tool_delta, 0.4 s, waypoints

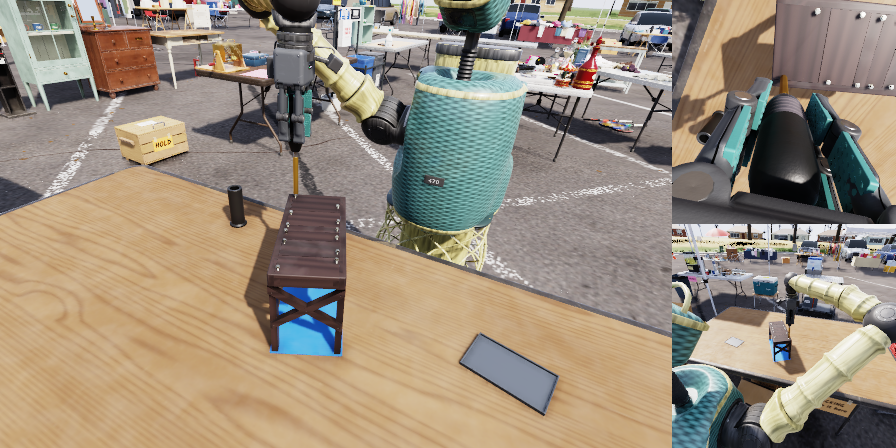R -70 224 708, -1 100 0, -22 0 -98, 33. Base. Camera 564, 3 53 85, 100 -5 0

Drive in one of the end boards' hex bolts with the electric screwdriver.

R499500505500500500490 B500500500
